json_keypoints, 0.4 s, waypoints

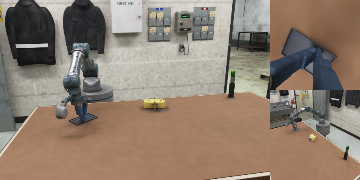R 622 300 20, -22 3 -97, 97 -12 -22, 0. Base. Camera 1638 1038 550, -89 -35 -28, -36 93 -2
{"arm": {"points": [648.7, 296.6, 136.5, 612.3, 301.2, 21.8, 631.7, 298.7, 17.3]}, "base": [0.0, 0.0, 0.000]}

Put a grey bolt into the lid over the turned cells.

{"arm": {"points": [634.3, 299.8, 153.0, 607.2, 303.6, 35.3, 635.8, 300.1, 32.1]}, "base": [0.1, -0.1, 0.000]}
